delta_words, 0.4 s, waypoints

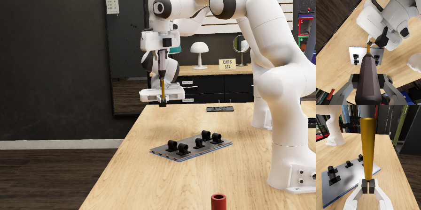R 2 425 2002, 6 18 -98, -100 0 -6, 3. L 3 232 1992, 0 100 0, 74 0 67, 33. Camera 600, -1 22 98, 100 5 0

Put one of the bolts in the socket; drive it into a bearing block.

R down 1 tipaway 0 open 19 L up 1 tipaway 0 close 10
